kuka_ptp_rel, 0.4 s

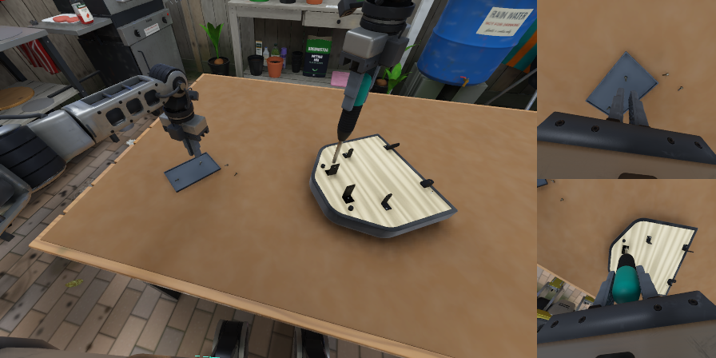R joints 119 25 -116 77 -62 84 1, 516 -141 270, 0 1 -100, 69 -72 0, 35. L joints 69 33 -69 64 -110 90 9, 558 255 65, 0 0 -100, -32 -95 0, 10. Torso joints 378. Base. Head 4 50. Camera 117 5 486, 64 4 -77, 7 -100 0

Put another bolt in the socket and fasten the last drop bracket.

R: GRIP(25.0)
L: PTP_REL {A1 -2.41, A2 -0.80, A3 0.26, A4 -1.54, A5 -1.61, A6 -2.68, A7 11.70}
